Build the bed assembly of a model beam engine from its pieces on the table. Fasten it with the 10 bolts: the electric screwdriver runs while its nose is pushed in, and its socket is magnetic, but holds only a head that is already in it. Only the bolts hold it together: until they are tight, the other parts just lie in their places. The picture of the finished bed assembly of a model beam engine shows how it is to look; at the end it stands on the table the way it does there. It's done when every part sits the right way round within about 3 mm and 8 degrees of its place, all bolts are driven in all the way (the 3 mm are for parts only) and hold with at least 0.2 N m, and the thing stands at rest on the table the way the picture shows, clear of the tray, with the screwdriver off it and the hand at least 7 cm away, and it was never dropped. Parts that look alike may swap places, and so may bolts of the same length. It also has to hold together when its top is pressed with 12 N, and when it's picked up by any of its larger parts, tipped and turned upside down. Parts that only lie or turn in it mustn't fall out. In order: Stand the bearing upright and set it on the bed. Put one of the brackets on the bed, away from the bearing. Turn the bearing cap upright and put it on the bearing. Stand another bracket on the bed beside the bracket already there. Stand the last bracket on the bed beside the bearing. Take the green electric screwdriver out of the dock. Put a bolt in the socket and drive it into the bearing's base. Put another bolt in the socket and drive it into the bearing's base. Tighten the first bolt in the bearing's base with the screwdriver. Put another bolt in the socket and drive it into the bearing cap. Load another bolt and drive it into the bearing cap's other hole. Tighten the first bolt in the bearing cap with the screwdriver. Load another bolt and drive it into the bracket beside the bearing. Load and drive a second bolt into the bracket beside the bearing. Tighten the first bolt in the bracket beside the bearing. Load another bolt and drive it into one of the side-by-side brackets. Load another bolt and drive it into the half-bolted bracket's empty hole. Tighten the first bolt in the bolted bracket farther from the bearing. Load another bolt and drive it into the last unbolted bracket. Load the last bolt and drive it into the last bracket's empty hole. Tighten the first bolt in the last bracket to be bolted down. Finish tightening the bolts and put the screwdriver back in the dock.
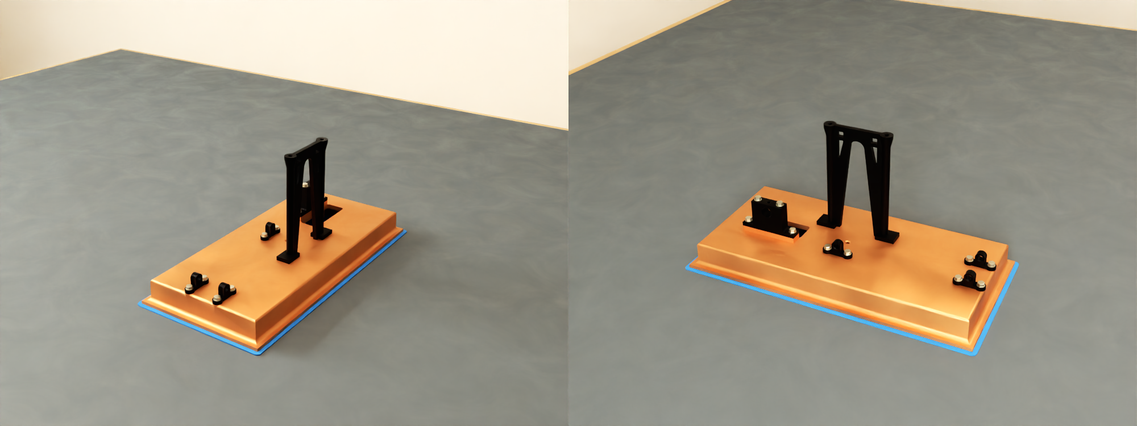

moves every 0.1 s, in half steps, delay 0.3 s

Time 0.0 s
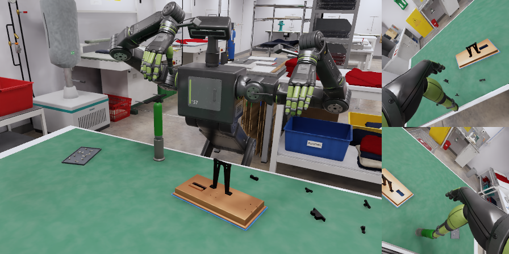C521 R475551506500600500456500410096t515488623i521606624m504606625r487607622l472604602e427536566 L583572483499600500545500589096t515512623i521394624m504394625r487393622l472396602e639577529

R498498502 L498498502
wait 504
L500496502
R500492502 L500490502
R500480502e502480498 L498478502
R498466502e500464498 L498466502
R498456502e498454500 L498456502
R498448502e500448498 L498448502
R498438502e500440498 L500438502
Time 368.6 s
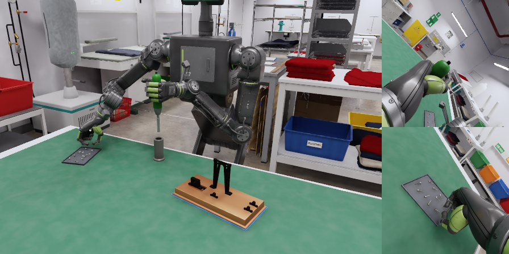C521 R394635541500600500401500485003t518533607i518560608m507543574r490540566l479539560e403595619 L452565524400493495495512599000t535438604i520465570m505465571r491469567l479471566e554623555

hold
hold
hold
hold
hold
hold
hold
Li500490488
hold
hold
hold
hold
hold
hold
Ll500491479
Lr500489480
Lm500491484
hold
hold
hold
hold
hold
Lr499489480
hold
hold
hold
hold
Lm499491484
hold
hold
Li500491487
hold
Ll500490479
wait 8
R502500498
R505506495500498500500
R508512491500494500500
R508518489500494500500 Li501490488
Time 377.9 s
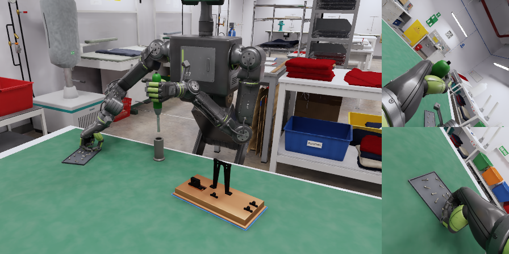C521 R395642538500600499402500481000t518538606i519552607m507544566r490541559l479541554e405597619 L452565524400493495494512599000t535438604i520465570m505465571r491469567l478471565e554623555

hold
hold
hold
hold
hold
hold
hold
hold
hold
Ll500490479
hold
Lr499489480
Li501490488
hold
hold
Rt500502499
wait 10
Li500491488
hold
hold
Ri501497498
hold
Ll501490479
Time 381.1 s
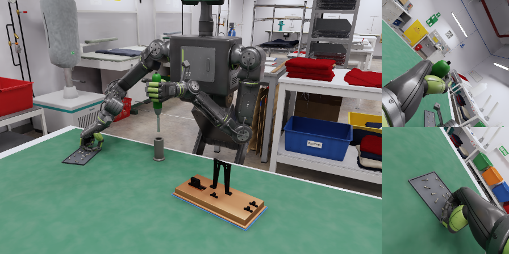C521 R395642538500600499402500481000t518538606i519551607m507544566r490541559l479541554e405597619 L452565524400493495494512599000t535438604i520465570m505465571r491469567l478471566e554623555

hold
hold
Ri500498499
hold
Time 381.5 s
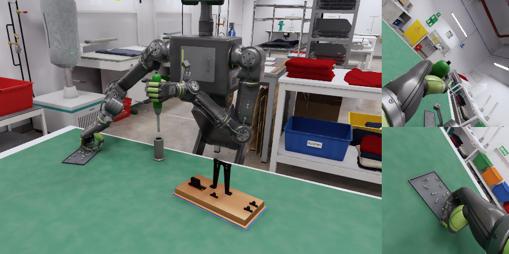C521 R395642538500600499402500481000t518538606i520551607m507544566r490541559l479541554e405597619 L452565524400493495494512599000t535438604i520465570m505465571r491469567l479471566e554623555

hold
Lm499491484l500490479
Lr499489481
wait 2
Ll500491479
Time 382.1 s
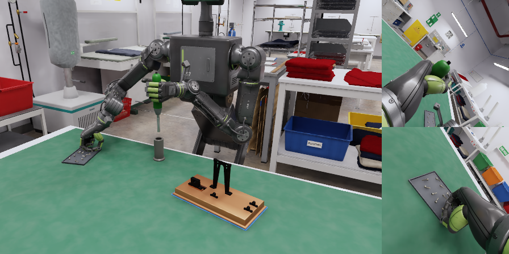C521 R395642538500600499402500481000t518538606i520551607m507544566r490541559l479541554e405597619 L452565524400493495494512599000t535438604i520465570m505465571r491469567l479471566e554623555

hold
hold
hold
hold
hold
hold
hold
hold
hold
hold
hold
Lr500489480
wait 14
Lr499489481
hold
R502500500t500502500 L502496498
R506484499500500498500m500500501 L503484484e490496464
R513464496497498493500t500501500i500499500l500500501 L502468468e483488424
R522456490490492486500m500500502r499500501 L500454447498500500500e481472383
R535458486486486479500t500501499r500500502l500499502 L498444435e482452356
R542464483482484474500m500500502r500500502 L497438428498500498500e487434351
R542470483481484472500m500500502 L498436431498500498500e493420360
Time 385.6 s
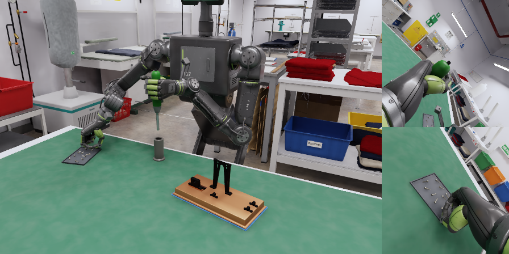C521 R398636537506600496402505478000t518538606i520551607m507544567r490541560l479541554e404595619 L451560517400493495494512599000t535438604i520465570m505465571r491469567l479471566e551620540

R542474483481484472500r500500501l501500501 L499438437i501491487e498422386
R542474483483486472500 L500442443498500498500
R540476481483486472500m500500501r500500501 L502452456
R540478481481484472500l500500501 L503468470498500500500e506454454
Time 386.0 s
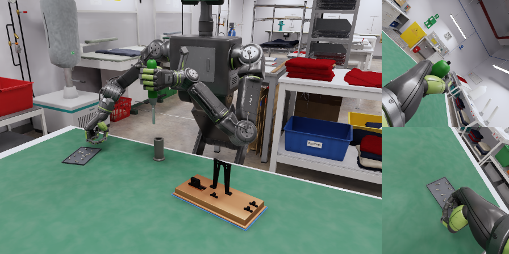C521 R406630533524596486407518467000t518539606i520551607m507543569r490541562l478540556e403594622 L450548503400493496495513599000t535438604i520465570m505465571r491469567l479471565e550609517

R542478481481484472500 L503482484
R542478481480484474500
R540478479478486474500
R541478477479486472500
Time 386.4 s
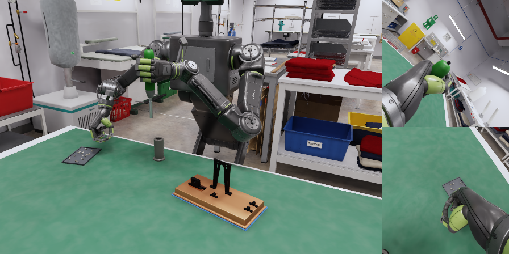C521 R416625528546586477417531453000t518539606i520551607m507543570r490541563l479540557e403593625 L449540494400492496495514599000t535438604i520465570m505465571r491469567l479471565e550598503

R541480475480484474500
R541482475480484474500
R541484475478486474500
R541486475478486474500 Lm500490484
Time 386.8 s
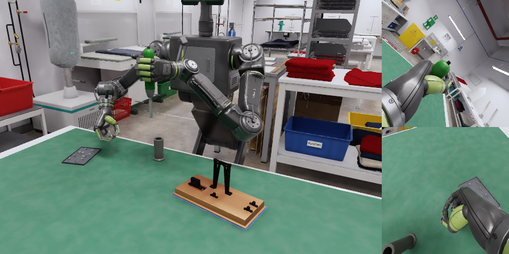C521 R426620522567568471433539437000t518539606i520551607m507543570r490541563l479540557e406596626 L449540494400492496495514599000t535438604i520465570m505465571r491469567l479471565e550597502

R543486477480484474500
R545486478480484476500
R545486476478484476500
R543486473478484474500
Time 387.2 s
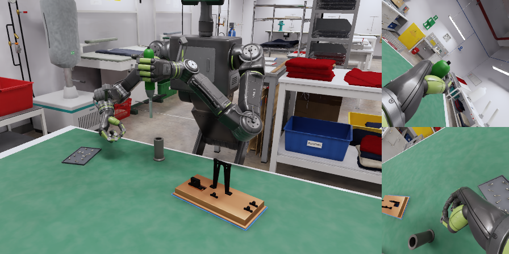C521 R434617517580551470447539425000t518539606i520551607m507543570r490541563l479540557e408600625 L450540494400492496495514599000t535438604i520465570m506465571r491470567l479471565e550597502

R542486473478486474500m499500501
R541488475478486476500 Li500491488
R541488475480484476500
R542490473480484476500
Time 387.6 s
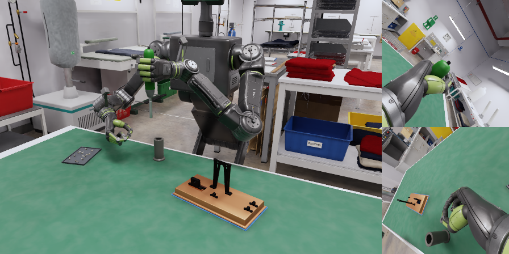C521 R445613510593527475466534412000t518539606i520551607m507543570r490541563l479540557e416607619 L449540494400492496495514599000t535438604i520465570m506465571r491470567l479471565e550597502

R542492471478484476500
R544492471478484478500
R544492471478484478500
R542492471478484476500
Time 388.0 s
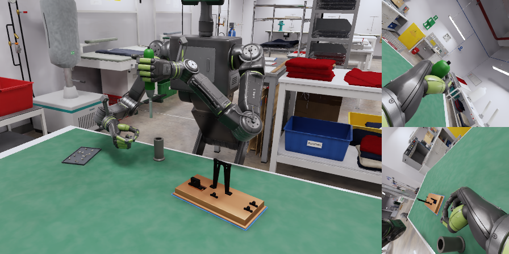C521 R454610504599505484483523404000t518539606i520551607m506543571r490541563l479540557e424613610 L449540494400492496495514599000t535438604i520465570m506465571r491469567l479471565e550597502

R540494471482484478500
R537494474483486481500 Lm499490484
R530494481484488485500 Lr499489480
R521496487490492490500
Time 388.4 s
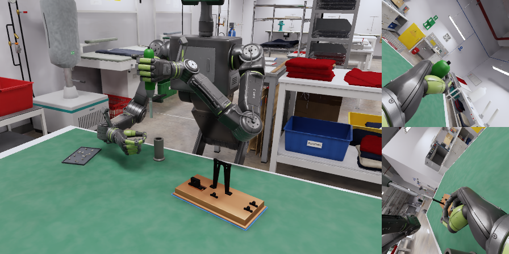C521 R463608498599486497498509400000t518539606i520551607m506543571r490541563l479540557e434617597 L450540494400492496495514599000t535438604i520465570m506465571r491470567l479471565e550597502

R511498494495496495500
R504498499
hold
hold
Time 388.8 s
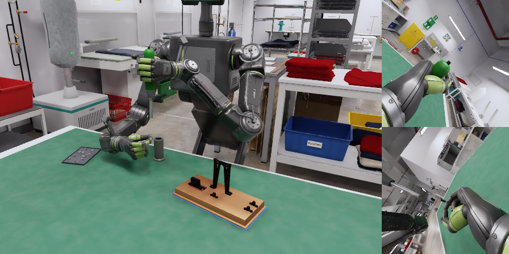C521 R468607495597478505505500400000t518539606i520551607m506543571r490541563l479540557e439617589 L450540494400492496495514599000t535438604i520465570m505465571r491470567l479471565e550597502

hold
hold
hold
R502498502
Lr500489481
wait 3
Rt500502499i500498499m500500499 Ll500490479
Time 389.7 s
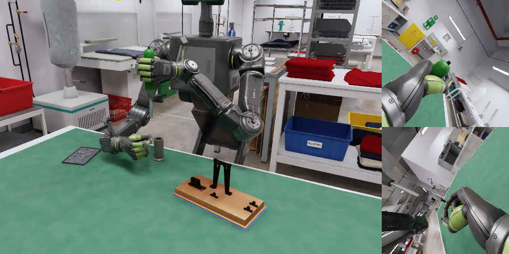C521 R468607494597478505505500400000t518539606i520551607m506543571r490541563l479540557e439617589 L450540494400492496495514599000t535438604i520465570m505465571r491469567l479471565e550597502

Rt500503499m500500498r500500498l500500498
Rm500500497
Rr500500497l500500498
Rm500501498l500501498
Ri500498499m500501498r499501498 Lr499489481
hold
Li501491488
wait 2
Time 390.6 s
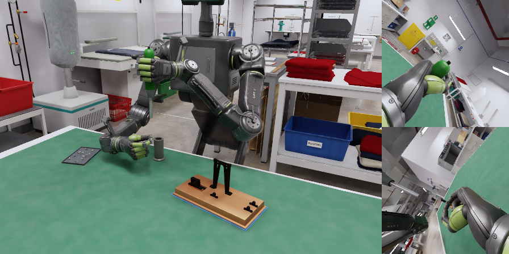C521 R468607494597478505505500400000t518540606i519550607m506544567r490542559l478541554e439617589 L450540494400492496495514599000t535438604i520465570m506465571r491470567l479471565e550597502

hold
hold
hold
hold
hold
hold
hold
hold
hold
hold
hold
hold
hold
hold
hold
hold
hold
hold
hold
hold
hold
hold
hold
hold
hold
Li500491487
hold
hold
hold
hold
hold
hold
Lm500490484
hold
hold
hold
hold
hold
Li501491488
hold
hold
hold
hold
hold
hold
hold
Lm499490484
hold
hold
hold
hold
hold
hold
hold
hold
hold
hold
Li500490488
hold
hold
hold
Lr499489480
hold
hold
hold
hold
hold
hold
Lr499489481
hold
hold
hold
Li501491487
hold
hold
hold
hold
hold
hold
hold
hold
Li501491488
hold
hold
hold
hold
hold
hold
hold
hold
hold
hold
hold
hold
hold
hold
hold
Li500491488
hold
hold
hold
hold
hold
Lr500489481
hold
hold
hold
hold
hold
hold
Lr499489481
hold
Li501491488
Lm500490484
hold
hold
hold
hold
hold
hold
hold
hold
hold
hold
hold
hold
Lm499490484
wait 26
Li500490488
hold
hold
hold
hold
Lr499489481
hold
Li501491488
hold
hold
hold
hold
hold
hold
hold
hold
hold
hold
hold
hold
hold
hold
hold
hold
hold
hold
hold
hold
hold
hold
hold
hold
R500498502
R490500508505504507500t500500499i500501500m500499501r500499502l501499501e481498517
R477502516510510512500t500497500i499506501m500500502r500500502l501498503
R465504526515514517500t500494501i499510501m500498505r501497504l500499503
R456506531518516524500r501498504
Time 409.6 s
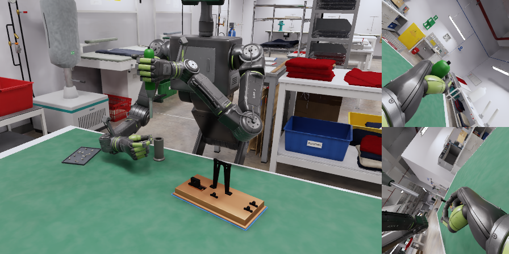C521 R467608495598480504504502400000t518540606i519550607m506544567r490542559l478541554e438617591 L450540494400492496495514599000t535438604i520465570m505465571r491470567l479471565e550597502

R453506534520518526500m500499504l500500502
R455508534522518524500r500500502
R455508534522516524500m500501502r499501502l501499503
R455508534520516524500
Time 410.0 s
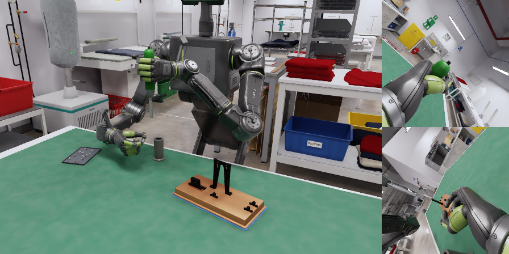C521 R459610500599494492493513401001t518534607i519559608m506542571r491539563l478540557e431616600 L450540494400492496495514599000t535438604i520465570m505465571r491470567l479471565e550597502

R455506533520518524500m500501502
R457504533520518524500
R457506533520516526500e454456542
R458510531520516526500
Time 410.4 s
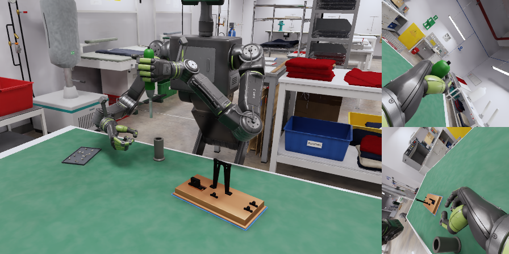C521 R448613507597514479476526407003t518533607i518560608m506543573r490540566l479539560e420611613 L450540494400492496495514599000t535438604i520465570m505465571r491470567l479471565e550597502

R460508529520518524500
R460506531520518524500 Li501491487
R458508531522516526500 Lm500490484
R458508531522516526500
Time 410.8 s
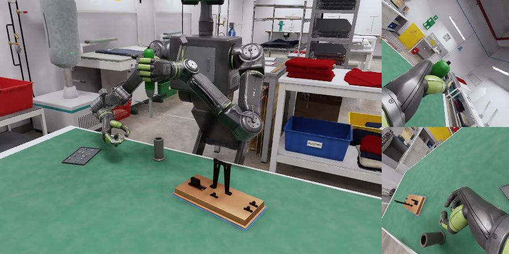C521 R438616513588536471458534416003t518533607i518560608m506544575r490540566l479539560e411602623 L449540494400492496495514599000t535438604i520465570m505465571r491470567l479471565e550596502

R460506531520518524500
R462506530520518524500
R462508530522516526500
R460508529522516526500
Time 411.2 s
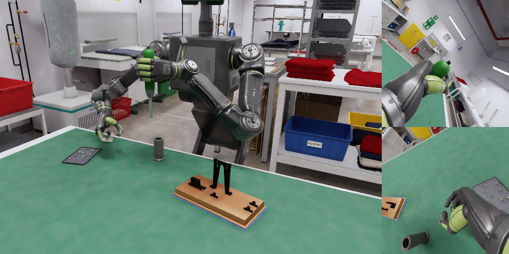C521 R426619521573559467439537430003t518533607i518560608m506544575r490540566l479539560e404592631 L449540494400492496495514599000t535438604i520465570m506465571r491470567l479471565e551597502

R458508529520518524500
R458510529520518524500
R460510527522516526500
R461510525522516526500
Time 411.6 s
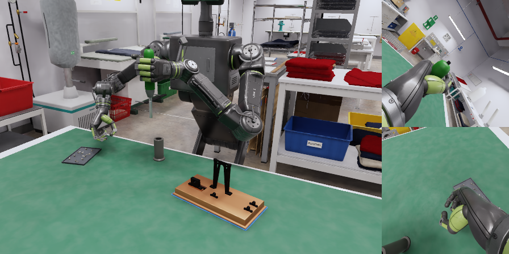C521 R418621527558575469425535444003t518533607i518560608m506544575r490540566l479539560e401588632 L449540494400492496495514599000t535438604i520465570m506465571r491470567l479471565e551597502

R461508525522518524500
R463508526520518524500 Lm499490484
R462510528520518526500
R460510529522518526500
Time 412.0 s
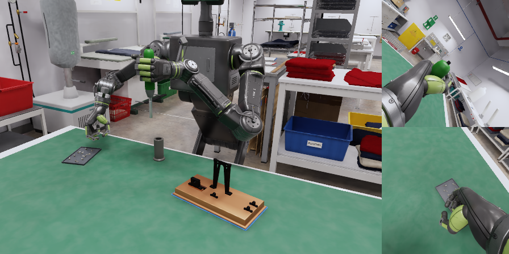C521 R407625533539589475413527460003t518533607i518560608m506544575r490540566l479539560e399586631 L449540494400492496495514599000t535438604i520465570m506465571r491470567l479471565e551597502

R460512529522516526500e491494482
R460512527522516524500 Li500490488
R461514525520516524500
R468520521516514521500
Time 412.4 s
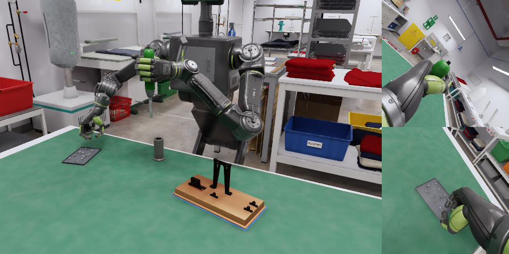C521 R397628540519597486404515476003t518533607i518560608m506544575r490540566l479539560e399586628 L450540494400492496495514599000t535438604i520465570m505465571r491470567l479471565e551597502

R479526514512510514500
R493526507
R499516504502502502500
R502504502
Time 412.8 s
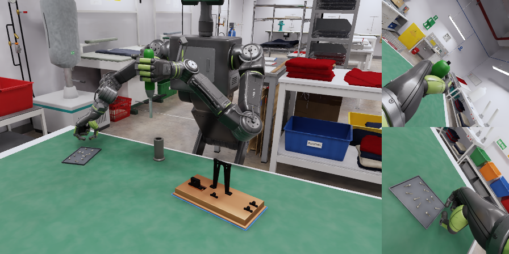C521 R388632545502600499401502488003t518533607i518560608m506544575r490540566l479539560e398587625 L449540494400492496495514599000t535438604i519465570m505465571r491470567l479471565e550597502

hold
hold
Li501491488
hold
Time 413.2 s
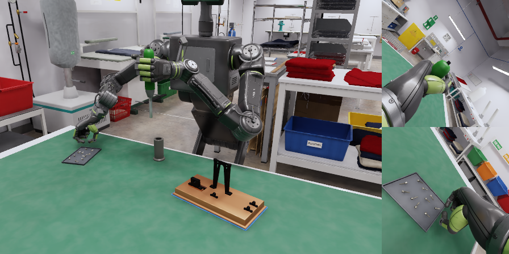C521 R388636546500600501401500490003t518533607i518560608m506544575r490540566l479539560e399588624 L449540494400492496495514599000t535438604i519465570m505465571r491470567l479471565e550597502

hold
hold
hold
hold
hold
hold
hold
hold
hold
hold
Lr500489481
hold
hold
hold
hold
Lr499489481
hold
hold
hold
hold
hold
hold
hold
hold
hold
hold
hold
hold
hold
hold
hold
hold
hold
hold
hold
hold
hold
Lm500490484
hold
hold
hold
hold
hold
Lr499489481
hold
hold
hold
Lm499490484
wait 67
Lm500490484
hold
hold
hold
hold
hold
hold
hold
hold
hold
Lm499490484
hold
hold
hold
hold
hold
hold
hold
hold
hold
hold
hold
hold
hold
hold
hold
hold
hold
hold
hold
hold
hold
hold
R502498500500496500500
R501502496500488500500
R502508490500480500500
R500514488498474502500
R500516488498474502500
R501514492498484500500
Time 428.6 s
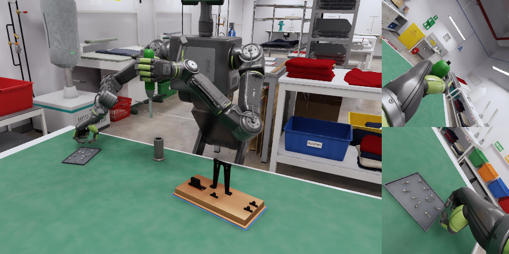C521 R388636545500600501401500485003t518533607i518560608m506544575r490540566l479539560e399588625 L449540494400492496495514599000t535438604i520465570m505465571r491470567l479471565e550597502

R501512496
R502506500
hold
hold
